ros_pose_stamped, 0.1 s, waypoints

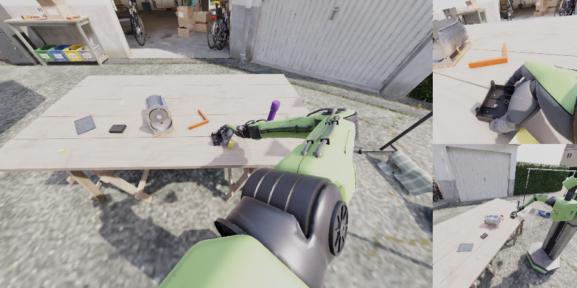R 446 -470 17, 40 54 -74, 80 -59 1, 49, tips 16 6 124, 15 94 126, 6 44 64, -10 43 56. Base. Head -48 50. Camera 102 -57 605, 43 -48 -76, -74 -67 0
pose: {position: {x: 0.4458, y: -0.4704, z: 0.0174}, orientation: {x: -0.832, y: -0.421, z: -0.324, w: 0.161}}
gripper: {position: 0.0488}
thumb: {thumb_x: 0.0157, thumb_y: 0.0055, thumb_z: 0.1244}
index: {index_x: 0.0151, index_y: 0.0943, index_z: 0.1262}
middle: {middle_x: 0.0064, middle_y: 0.0445, middle_z: 0.0636}
ring: {ring_x: -0.0100, ring_y: 0.0426, ring_z: 0.0561}
base: {forward: 0.0000, left: 0.0000, turn_left: 0.000}
head: {pan: -0.838, tilt: 0.871}

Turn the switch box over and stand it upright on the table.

pose: {position: {x: 0.4454, y: -0.4705, z: 0.0178}, orientation: {x: -0.832, y: -0.421, z: -0.324, w: 0.161}}
gripper: {position: 0.0537}
thumb: {thumb_x: 0.0158, thumb_y: 0.0018, thumb_z: 0.1243}
index: {index_x: 0.0151, index_y: 0.0981, index_z: 0.1259}
middle: {middle_x: 0.0064, middle_y: 0.0445, middle_z: 0.0635}
ring: {ring_x: -0.0099, ring_y: 0.0418, ring_z: 0.0568}
base: {forward: -0.0001, left: 0.0000, turn_left: 0.000}
head: {pan: -0.822, tilt: 0.878}
